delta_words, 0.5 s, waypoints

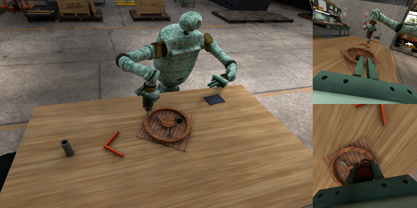R -8 672 726, -5 99 -9, -87 0 50, 35. L 420 669 973, -83 9 -56, -56 0 83, 10. Base. Camera 1631, 4 66 75, 100 -6 0

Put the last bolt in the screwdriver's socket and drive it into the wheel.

R right 2 down 2 near 10 tipnear 1 close 10 L away 1 tipaway 0 B500501500
